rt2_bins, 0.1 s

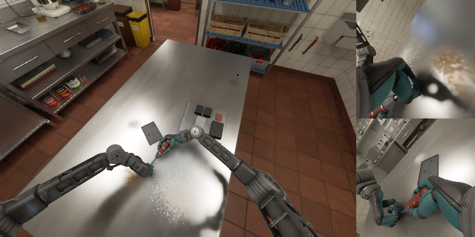R 425 94 809, -74 60 -31, 67 64 -37, 27, tips 14 26 124, 24 67 125, 6 69 125, -11 43 56. L 336 165 760, 24 -23 -94, 66 75 -2, 0, tips 19 -39 107, 20 -50 106, 7 -44 66, -10 -42 58. Base. Head 1 58. Camera 228 1 1477, 52 1 -85, 1 -100 0

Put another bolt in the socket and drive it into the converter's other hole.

0 129 127 128 128 128 128 224 128 128 128 128 128 128 128 128 128 128 128 128 128 128 128 128 128 128 255 128 128 128 128 128 128 128 128 128 128 128 128 128 128 128 128 128
